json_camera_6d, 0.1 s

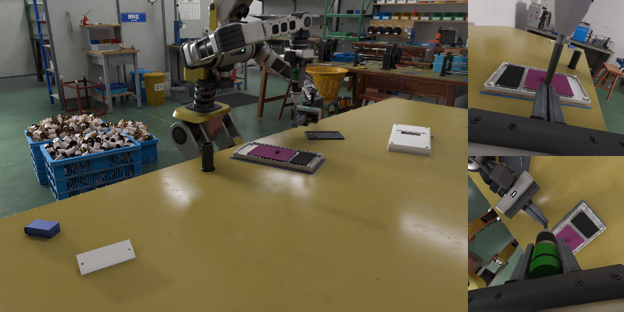R 227 -263 1357, 0 94 35, 47 31 -83, 37. L 231 -121 1421, -53 47 -71, -84 -20 50, 2. Base. Camera 490, 0 -93 -36
{"right": {"position": [0.227, -0.263, 1.357], "rotation": [0.885, -0.166, 0.436, 0.466, 0.311, -0.828], "gripper": 0.037}, "left": {"position": [0.231, -0.121, 1.421], "rotation": [-0.095, -0.860, -0.501, -0.842, -0.199, 0.501], "gripper": 0.002}, "base": [0.000, 0.000, 0.000]}

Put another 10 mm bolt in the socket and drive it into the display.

{"right": {"position": [0.227, -0.259, 1.359], "rotation": [0.885, -0.167, 0.435, 0.466, 0.312, -0.828], "gripper": 0.027}, "left": {"position": [0.231, -0.124, 1.419], "rotation": [-0.090, -0.866, -0.492, -0.843, -0.198, 0.501], "gripper": 0.000}, "base": [0.000, 0.000, 0.000]}
